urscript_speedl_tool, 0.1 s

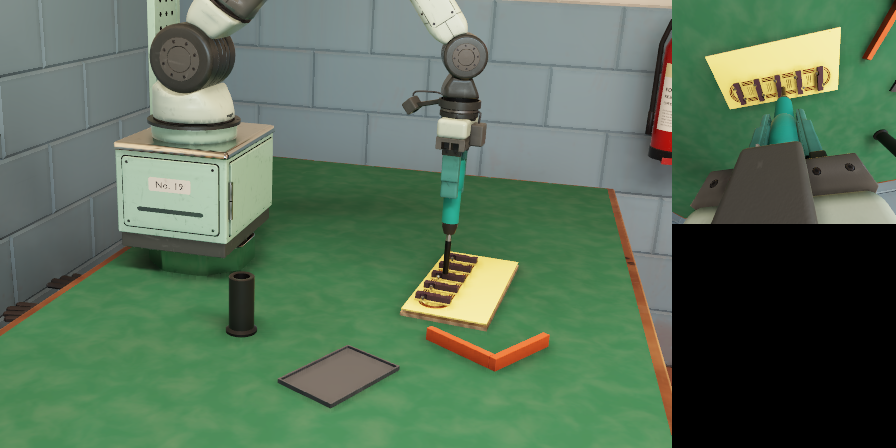R 213 367 1371, -1 100 -1, -36 -1 -93, 34. Camera 552, 1 31 95, 100 -4 0

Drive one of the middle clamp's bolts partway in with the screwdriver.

speedl(in_tool([-0.004, 0.003, -0.001, 0.00, 0.00, 0.00]), a=5)
rq_move(254)
